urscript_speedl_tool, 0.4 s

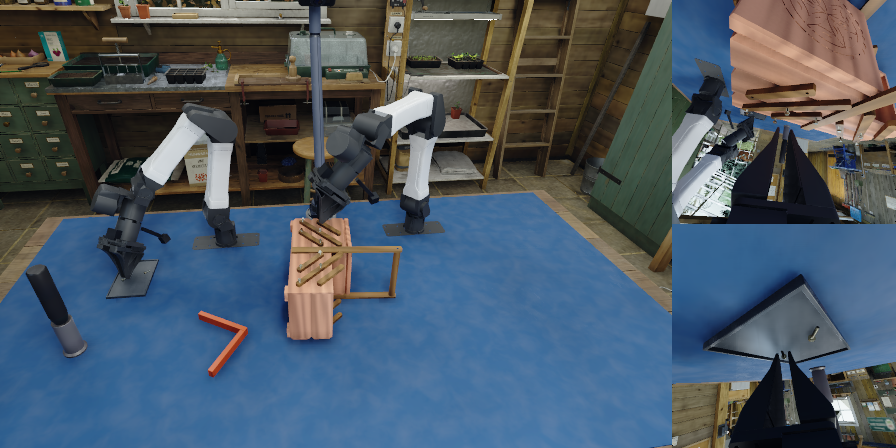R -548 728 836, -23 75 -62, 94 0 -35, 12. L -20 544 848, -65 74 -18, 29 2 -96, 13. Camera 744, 1 55 83, 100 -2 0

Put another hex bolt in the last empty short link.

speedl(in_tool([-0.003, -0.001, 0.003, 0.01, -0.02, 0.00]), a=5) # right
rq_move(255) # right
speedl(in_tool([0.000, 0.000, 0.000, 0.00, 0.00, 0.00]), a=5) # left
rq_move(211) # left
